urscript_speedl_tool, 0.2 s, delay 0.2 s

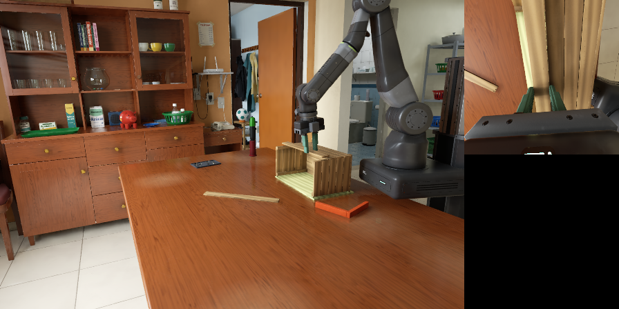R 309 274 1199, 10 99 3, 94 -11 33, 31. Base. Camera 1210, -1 23 97, 100 3 0

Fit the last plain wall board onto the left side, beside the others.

speedl(in_tool([-0.006, -0.001, 0.015, 0.00, 0.00, 0.00]), a=5)
rq_move(209)
set_base([0.000, 0.000, 0.00])
